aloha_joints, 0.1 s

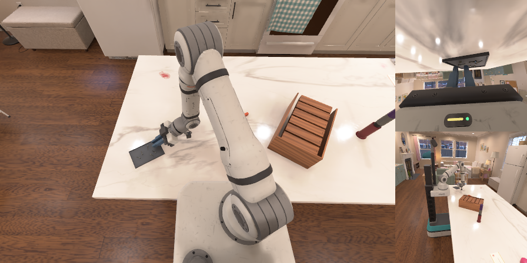R joints -26 53 122 96 54 7, 383 356 29, -23 79 -57, -96 -28 0, 13. Torso joints 502. Base. Head 0 58. Camera -7 150 759, 53 0 -85, 0 -100 0
[-0.452, 0.926, 2.121, 1.668, 0.941, 0.119, 0.12, 0.502, 0.000, 0.000, 0.000, 0.001, 1.010]

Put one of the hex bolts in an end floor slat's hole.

[-0.452, 0.937, 2.115, 1.672, 0.942, 0.112, 0.12, 0.502, 0.000, 0.000, 0.000, 0.001, 1.010]
